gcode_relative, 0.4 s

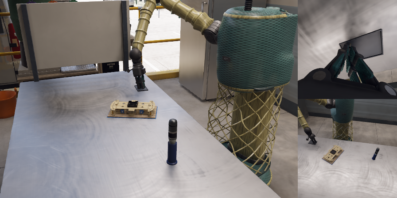R 521 -474 33, -8 14 -99, -84 -54 -1, 6. Base. Camera 1558 1132 750, -52 -76 -39, -82 57 -1

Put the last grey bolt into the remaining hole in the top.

G91 G1 X54.7 Y32.7 Z38.3 A1.2 B8.2 C-7.2 S0.0
